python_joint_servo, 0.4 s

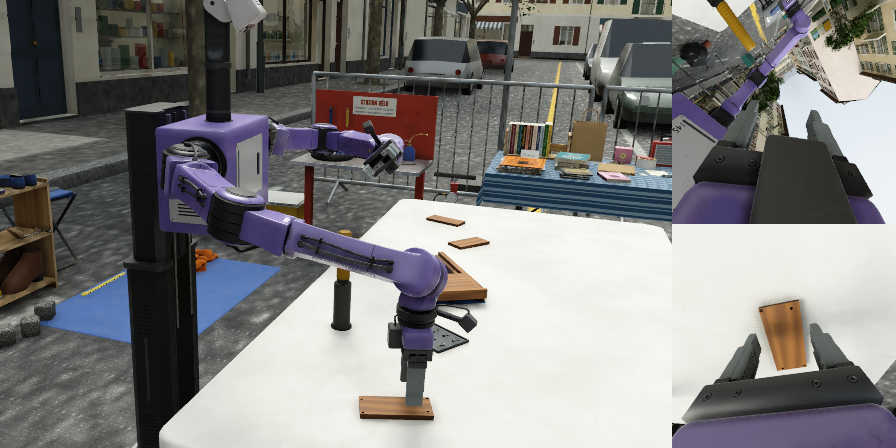R joints 83 54 84 55 65 94 -39, 587 -492 808, 0 -1 -100, 20 -98 1, 70. L joints 75 68 104 118 159 47 -142, 442 58 1094, 0 -100 0, 71 0 71, 70. Torso joints 691. Base. Camera 635 -1515 1392, -18 94 -28, 98 19 3
right.servo_j([1.454, 0.950, 1.474, 0.961, 1.135, 1.642, -0.686])
right.gripper.move(0.070)
left.servo_j([1.312, 1.179, 1.820, 2.064, 2.778, 0.817, -2.482])
left.gripper.move(0.070)
torso.move(0.691)
base.move(0.000, 0.000, 0.000)

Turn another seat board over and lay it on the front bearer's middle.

right.servo_j([1.399, 0.886, 1.482, 0.866, 1.166, 1.584, -0.693])
